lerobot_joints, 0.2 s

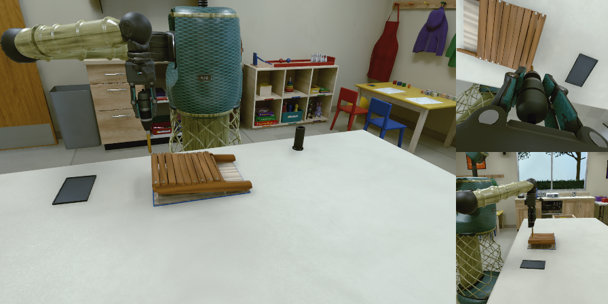R joints 95 53 97 122 97 97 -121, 614 -185 244, 1 0 -100, 18 -98 0, 35. Torso joints 588. Base. Camera 1463 4 517, -89 8 -45, 8 100 2
{"j1.pos": 94.7, "j2.pos": 53.2, "j3.pos": 96.9, "j4.pos": 121.8, "j5.pos": 97.4, "j6.pos": 97.4, "j7.pos": -121.1, "grip.pos": 31, "t1.pos": 588.5, "forward.pos": 0.0, "left.pos": 0.0, "turn_left.pos": 0.0}

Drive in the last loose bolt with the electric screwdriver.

{"j1.pos": 94.2, "j2.pos": 54.9, "j3.pos": 97.5, "j4.pos": 124.8, "j5.pos": 98.1, "j6.pos": 97.7, "j7.pos": -119.8, "grip.pos": 23, "t1.pos": 585.9, "forward.pos": 0.0, "left.pos": 0.0, "turn_left.pos": 0.0}
